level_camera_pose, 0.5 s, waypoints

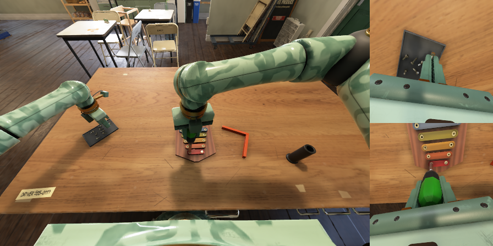R 22 366 226, 0 100 0, 98 0 19, 34. L -389 496 361, 2 100 2, 80 0 -60, 3. Base. Camera 541, 0 80 60, 100 0 0
R505591307500600500598500519034 L403624340502600502580500440003 B500500500

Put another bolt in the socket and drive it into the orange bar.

R505593307500600500598500519000 L427622333518595526581501441000
